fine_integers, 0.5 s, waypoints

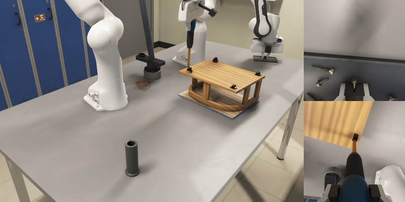R 289 -78 345, 1 0 -100, 19 -98 0, 34. L 376 717 16, 0 0 -100, 85 53 0, 2. Camera 939 -1093 620, -58 67 -47, 76 65 0
28865,-7763,34454,31270,2977,226,3433,37591,71711,1596,-15296,-27419,-2,188

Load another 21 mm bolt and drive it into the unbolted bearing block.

28782,-7830,34052,31270,2961,308,26,37591,71710,1601,-15289,-27410,0,30
